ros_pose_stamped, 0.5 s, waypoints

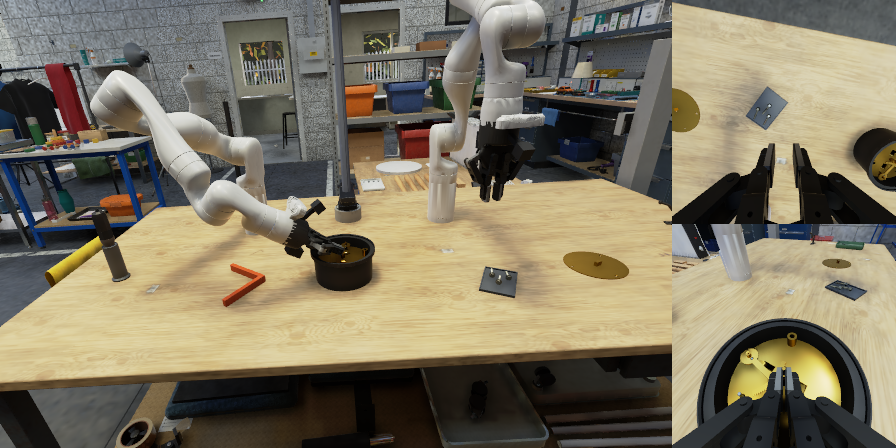R 410 -49 89, -31 76 -57, 93 37 -2, 2. L 491 304 249, 1 0 -100, 16 -99 0, 20. Camera 1205 -25 501, -92 -2 -40, 1 100 -7
right_pose: {position: {x: 0.4103, y: -0.0487, z: 0.0892}, orientation: {x: -0.501, y: -0.730, z: -0.254, w: 0.390}}
right_gripper: {position: 0.0021}
left_pose: {position: {x: 0.4912, y: 0.3039, z: 0.2493}, orientation: {x: 0.997, y: 0.082, z: 0.002, w: 0.001}}
left_gripper: {position: 0.0197}

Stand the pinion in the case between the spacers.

right_pose: {position: {x: 0.4123, y: -0.0487, z: 0.0952}, orientation: {x: -0.500, y: -0.731, z: -0.254, w: 0.389}}
right_gripper: {position: 0.0000}
left_pose: {position: {x: 0.4916, y: 0.3042, z: 0.2500}, orientation: {x: 0.997, y: 0.082, z: 0.002, w: 0.001}}
